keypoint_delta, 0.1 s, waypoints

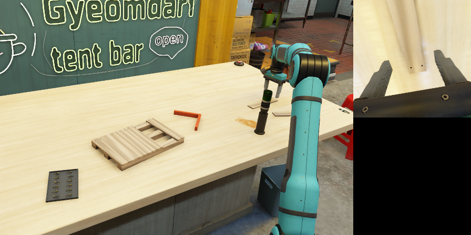R 556 672 1601, 0 100 0, -60 0 80, 70. Base. Camera 725, 3 47 88, 100 -7 0

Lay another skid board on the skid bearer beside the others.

R500502501502501500501501499 B500499500
